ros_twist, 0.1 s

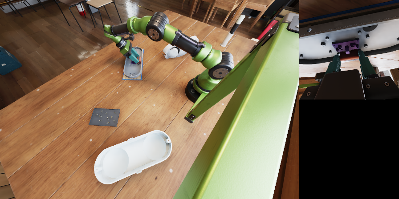R 470 56 43, -46 -37 -80, 63 -78 0, 47. Camera 21 451 527, 30 -36 -88, -77 -64 0

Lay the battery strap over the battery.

twist: {linear: {x: 0.000, y: 0.000, z: 0.000}, angular: {x: 0.00, y: 0.00, z: 0.00}}
gripper: {position: 0.062}
